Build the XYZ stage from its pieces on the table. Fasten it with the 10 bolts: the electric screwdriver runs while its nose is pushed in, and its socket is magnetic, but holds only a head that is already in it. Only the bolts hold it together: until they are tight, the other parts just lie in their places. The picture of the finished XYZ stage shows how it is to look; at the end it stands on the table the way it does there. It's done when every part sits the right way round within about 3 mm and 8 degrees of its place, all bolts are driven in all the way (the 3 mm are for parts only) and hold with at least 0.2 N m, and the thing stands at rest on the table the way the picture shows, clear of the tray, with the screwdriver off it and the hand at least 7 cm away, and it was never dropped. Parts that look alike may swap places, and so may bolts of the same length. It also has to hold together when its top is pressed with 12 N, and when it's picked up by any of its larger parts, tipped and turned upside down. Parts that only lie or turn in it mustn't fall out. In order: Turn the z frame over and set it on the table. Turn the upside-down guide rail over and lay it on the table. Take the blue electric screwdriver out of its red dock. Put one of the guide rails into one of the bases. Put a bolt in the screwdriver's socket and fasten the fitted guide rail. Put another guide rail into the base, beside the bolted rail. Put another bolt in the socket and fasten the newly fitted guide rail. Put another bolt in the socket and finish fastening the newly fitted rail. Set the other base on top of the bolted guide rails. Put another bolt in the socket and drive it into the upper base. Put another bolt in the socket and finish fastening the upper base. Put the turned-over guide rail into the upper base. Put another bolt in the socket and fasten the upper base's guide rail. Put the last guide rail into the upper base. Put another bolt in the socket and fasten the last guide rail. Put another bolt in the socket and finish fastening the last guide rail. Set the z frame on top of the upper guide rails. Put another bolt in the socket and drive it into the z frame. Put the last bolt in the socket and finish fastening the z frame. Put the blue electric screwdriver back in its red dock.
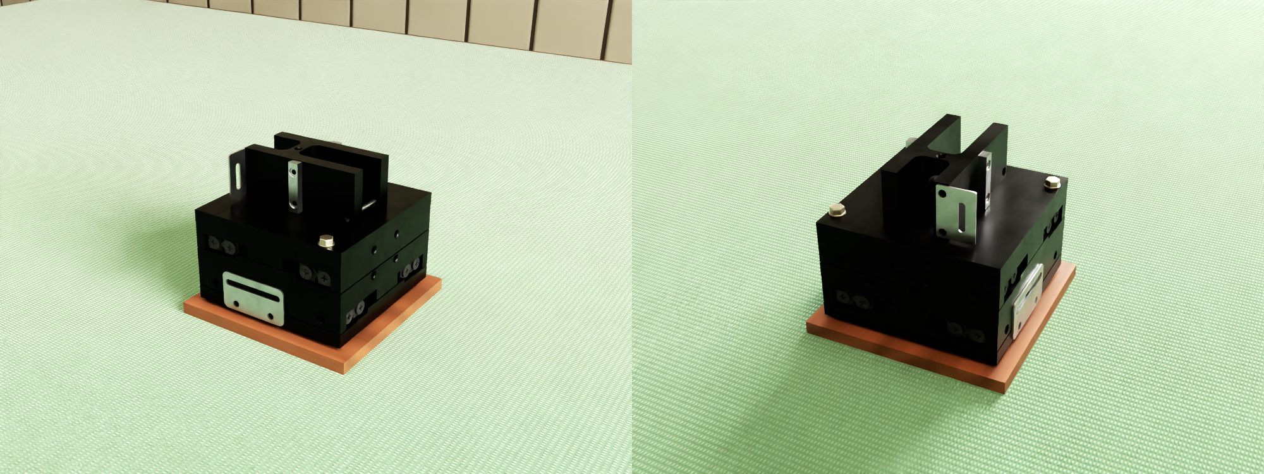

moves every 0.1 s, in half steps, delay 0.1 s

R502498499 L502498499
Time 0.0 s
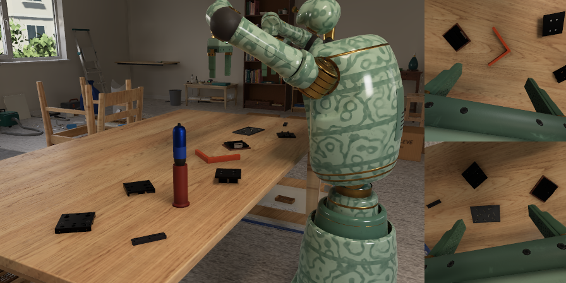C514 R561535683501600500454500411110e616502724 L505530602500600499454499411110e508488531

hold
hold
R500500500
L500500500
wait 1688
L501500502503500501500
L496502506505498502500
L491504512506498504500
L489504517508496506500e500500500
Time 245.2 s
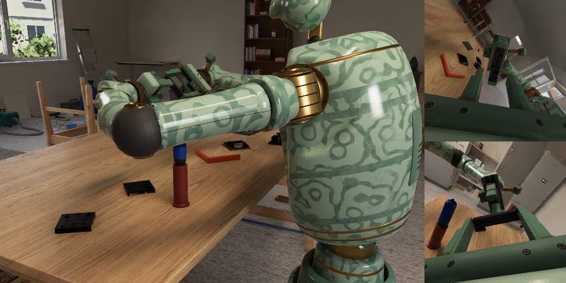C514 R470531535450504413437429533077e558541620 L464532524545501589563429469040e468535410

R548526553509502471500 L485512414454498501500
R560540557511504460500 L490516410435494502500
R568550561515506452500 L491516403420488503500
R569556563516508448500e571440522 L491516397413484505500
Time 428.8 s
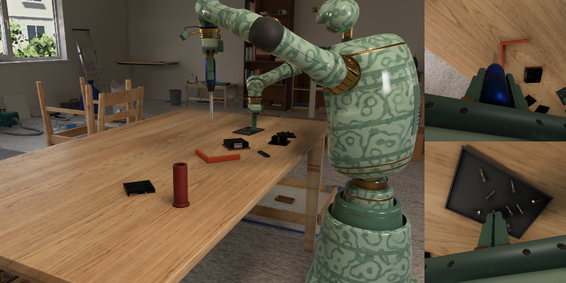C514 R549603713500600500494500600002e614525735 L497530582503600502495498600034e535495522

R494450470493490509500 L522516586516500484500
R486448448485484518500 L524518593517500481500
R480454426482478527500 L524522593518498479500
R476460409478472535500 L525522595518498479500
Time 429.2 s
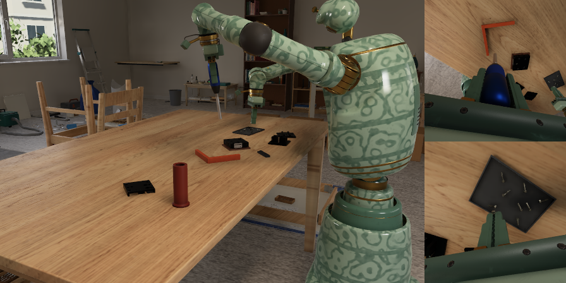C514 R547594705491599493485506599002e616522736 L501535599516598513494488599034e529497531

R477462398478470540500 L523522596519500481500
R476460396479470541500 L519518597519500481500
R476458396479470543500 L519518595516500479500
R474458395481470547500 L520516586515498482500
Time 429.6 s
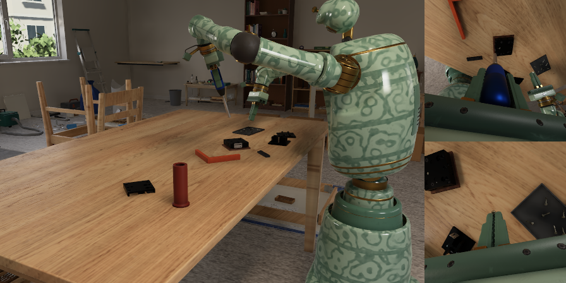C514 R542585684468591475462512592002e619525738 L505539620530592525491477597034e524504543

R476458396483472548500 L520514574514498486500
R477462400486476545500e487528492 L515508556511500490500
R474470409489480540500 L511504537508500493500
R472488425492486532500 L507502519505500496500
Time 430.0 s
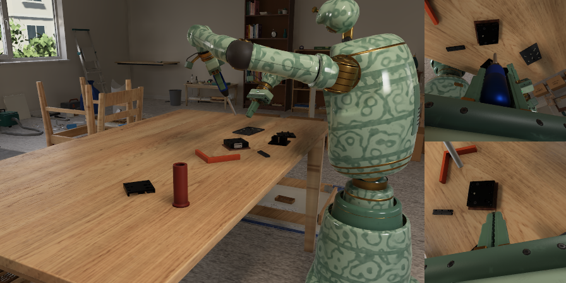C514 R537578664448574458443506582002e618531737 L509543634539587532488471595034e521509553

R468504439493490524500
R470516456
R473522471 L500496500
R479520484501500502500
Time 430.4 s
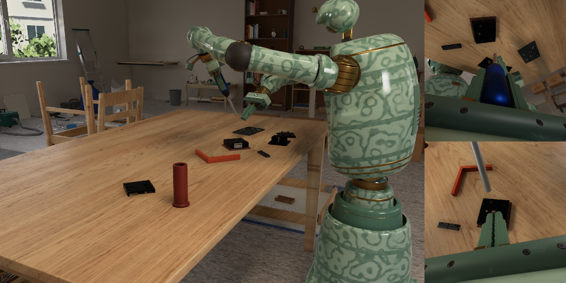C514 R530579652441565452437501578002e611537733 L509543635540586533488469594034e521510554

R486514490 L502496499
R494508494
hold
hold
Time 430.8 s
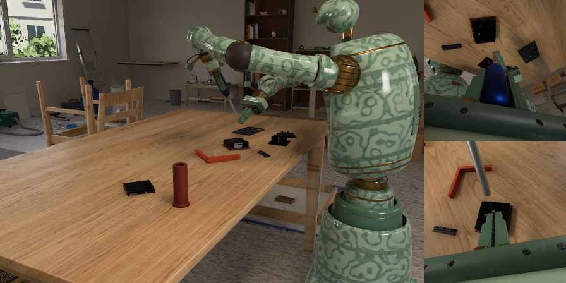C514 R527582650441565452437500578002e608540730 L509543635540586533488469594034e521510555

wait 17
R499494498
R496488495
R493482492
R490478491
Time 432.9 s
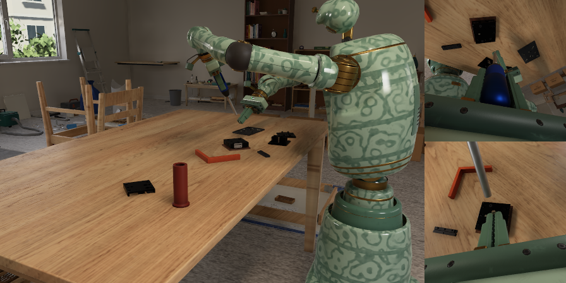C514 R527581650441565452437500578002e608540730 L509543635540586533488469594034e521510555

R490476491e487482494
R490478491
R494480494
R496482495
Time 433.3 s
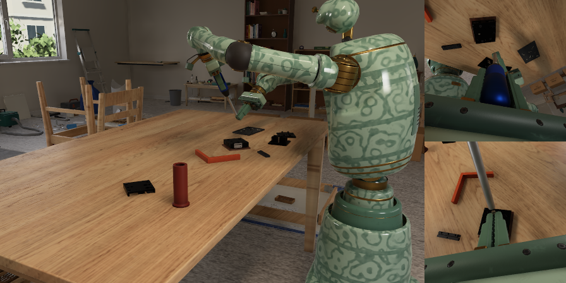C514 R525577648441565452437500578002e605537729 L509543635540586533488469594034e521510555

R496484495
R495486493499500503500
R495488493
R498488494
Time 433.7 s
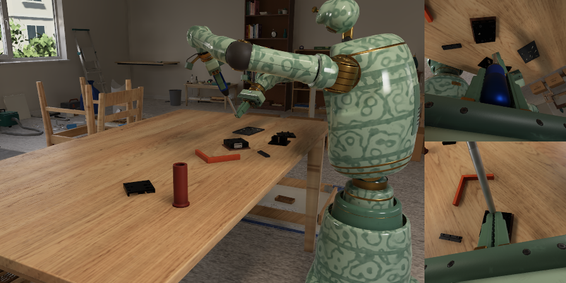C514 R524575648441566453438500578002e604535728 L509542635540586533487469594034e521509555

L505504502501500497500
hold
R499496498
R502500499
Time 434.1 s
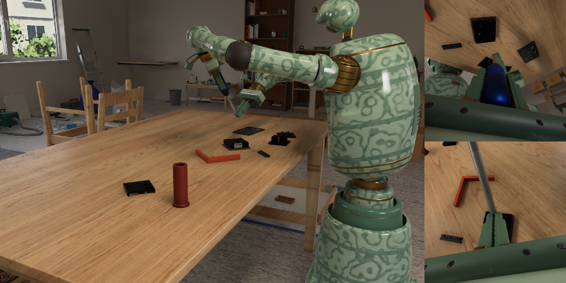C514 R524574647441565453438500578002e604535728 L508542635540585533487469594034e521510555

R503502501
R503504501
L504500501
R502500499
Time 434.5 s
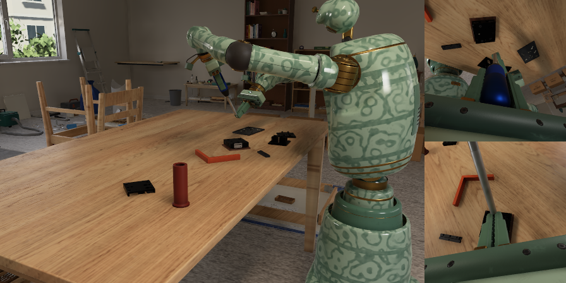C514 R524575648441565452438500578002e604536728 L509543635540586533487469594034e521510555

R502498499
hold
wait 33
R502500499500500500515
R502500499500500500510
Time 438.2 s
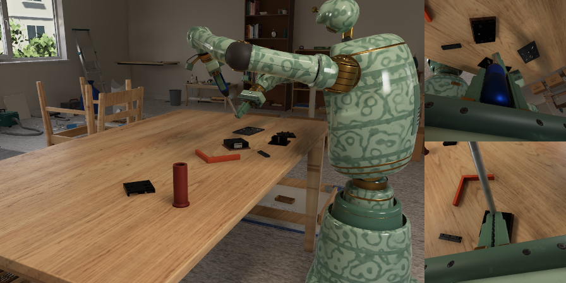C514 R524575648440565452438500578002e605536728 L509543635540586533487469594034e521510555

hold
hold
R502498499
R505494502
R508490506
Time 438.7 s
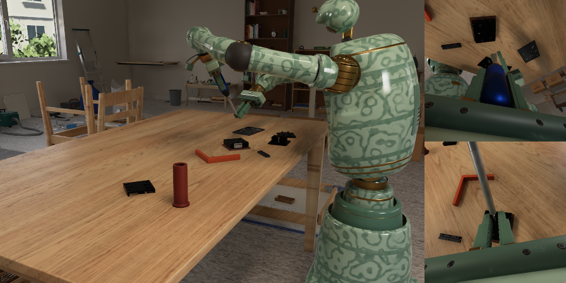C514 R524575648440565452438500578012e605536728 L509543635540585533487469594034e521510555

R516484509
R522484514
R527492512498500501500
R531506508497500503500 L502498499499500503500
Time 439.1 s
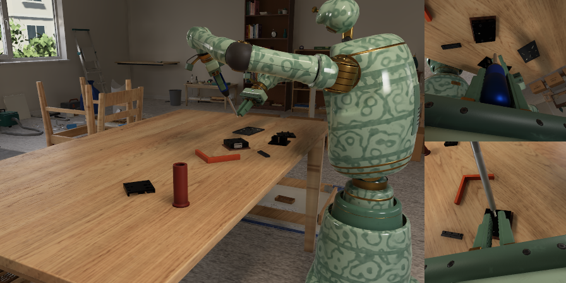C514 R527573650440564452438500578012e607535730 L509543635540585533487469594034e521510555

R530528500498500505500 L503500503498500505500
R528542496496500506500 L506502506494500508500
R525546491496500506500e520536503 L508510512489500512500
R519538493497500503500 L513516519483500519500
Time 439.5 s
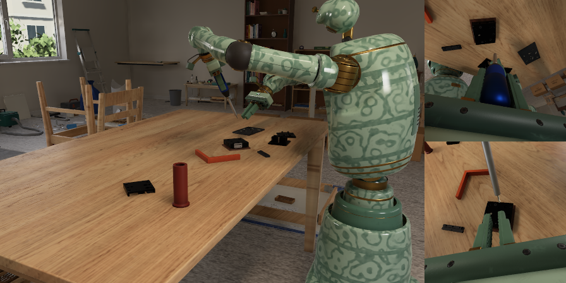C514 R533578650438562451438500578012e613540733 L509544636537587531488471595034e521509555

R513526495497500503500 L514520523481500524500
R509516497 L517520524478500529500
L517522524478500529500
L517522524478500527500
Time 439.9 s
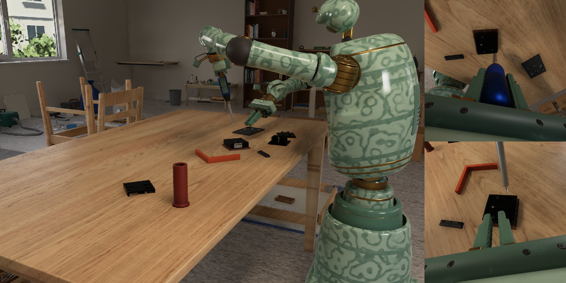C514 R535584649437559450438500578012e615545733 L512548640522596519492483598034e522506562

R500500500 L516522520481500524500
L515522518483500523500
L511522513487500517500
L507522508493500509500
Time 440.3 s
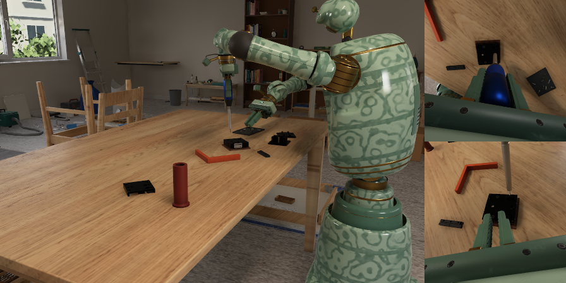C514 R535585649437559450438500578012e615546733 L515554645504600504494496600034e524502571

L503522503497500503500
L503518501
L500512500
L500506500
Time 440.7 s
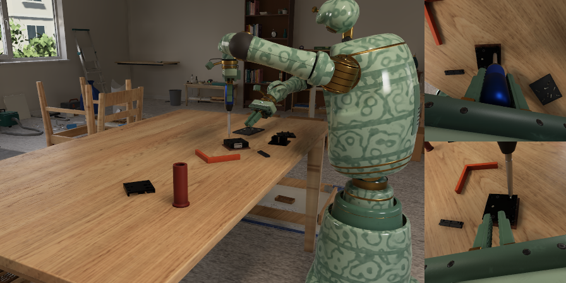C514 R535585649437559450438500578012e615546733 L516559646500600501494499600034e524503574

hold
R502498499
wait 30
L503498497
L502498493
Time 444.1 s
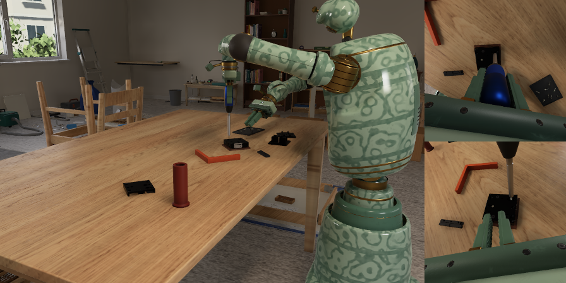C514 R535584649437559450438500578012e615545733 L515560646500600501494499600034e524504574

L501496491
L499496492
hold
L501496497
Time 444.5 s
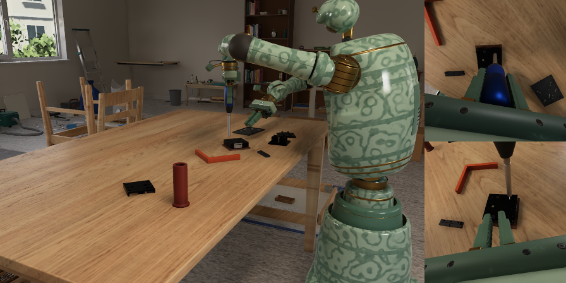C514 R535584649437559450438500578012e615545733 L515560645500600501494499600034e523504573

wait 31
L502498499
hold
L500500500
L500500500
L502502499
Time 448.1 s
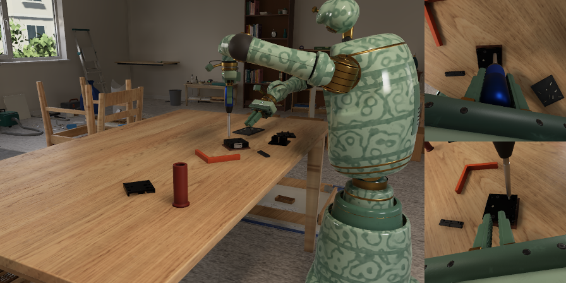C514 R536584649437559450438500578012e615545733 L515560645500600501494499600034e523504573

L502502499
L502504499
L500504500
L502504499
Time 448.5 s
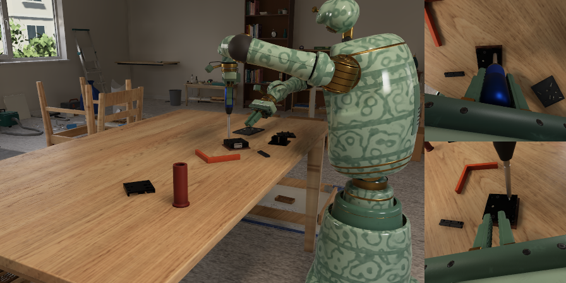C514 R536584649437559450438500578012e615545733 L515561645500600501494499600034e523505573

L502502499
L502504499
L501504497
L501504497
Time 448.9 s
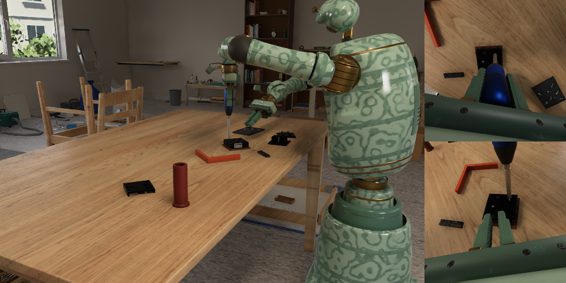C514 R536584649437559450438500578012e615545733 L515563645499600501494499600034e523505573

L502504499
L502504499
L502504499
L502496499
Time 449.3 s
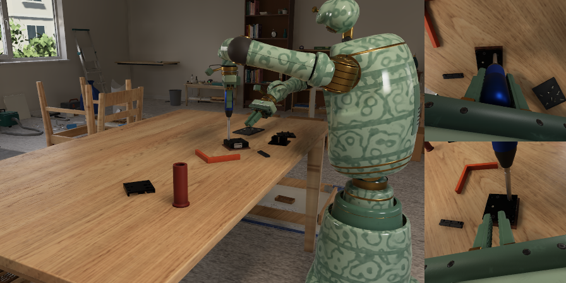C514 R536584649437559450438500578012e615545733 L515564645499600501494499600034e523506573

hold
hold
hold
hold
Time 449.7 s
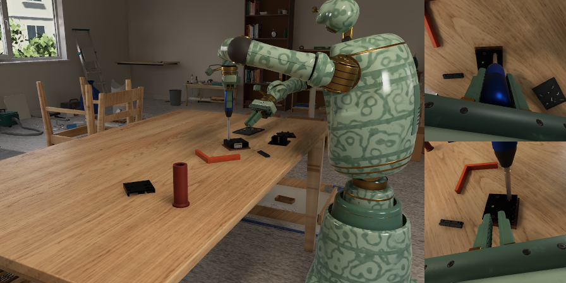C514 R535585649437559450438500578012e615545733 L515564645499600501494499600034e523506573

hold
L502498499
L502502499
L502508499
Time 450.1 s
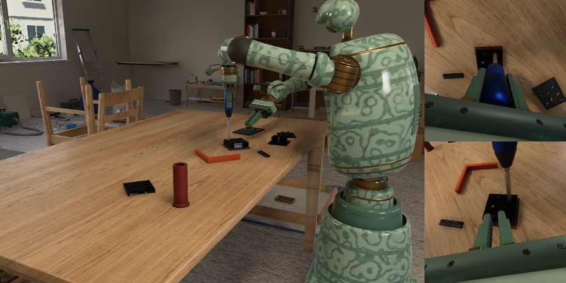C514 R535584649437559450438500578012e615545733 L515564645499600501494499600034e523506573

L502512499500500500500
L500514500
L500512500
L500512500
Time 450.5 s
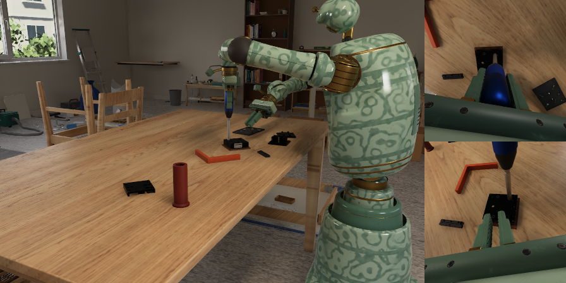C514 R536584649437559450438500578012e615545733 L515565645499600501494499600034e522507573

L500514500
hold
L499516498
hold
